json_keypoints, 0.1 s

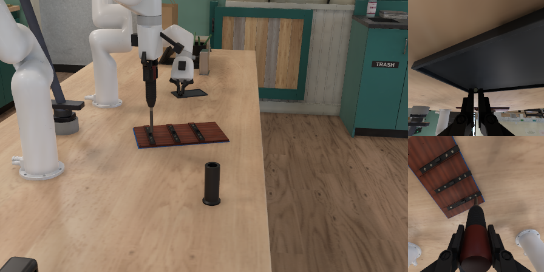R 339 -93 251, 0 0 -100, -14 -99 0, 34. L 354 487 32, 0 -61 -80, 100 3 -3, 6. Camera 629 -1479 593, -8 93 -37, 100 9 2
{"right": {"points": [339.1, -93.4, 371.2, 342.6, -66.5, 251.2, 335.1, -120.2, 251.2]}, "left": {"points": [354.8, 559.6, 127.7, 367.3, 487.3, 31.9, 341.4, 486.6, 32.6]}}

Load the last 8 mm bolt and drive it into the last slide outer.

{"right": {"points": [339.1, -93.4, 372.4, 340.3, -83.5, 252.4, 337.5, -103.3, 252.4]}, "left": {"points": [357.4, 560.5, 134.8, 366.2, 487.8, 39.0, 342.6, 488.0, 39.6]}}
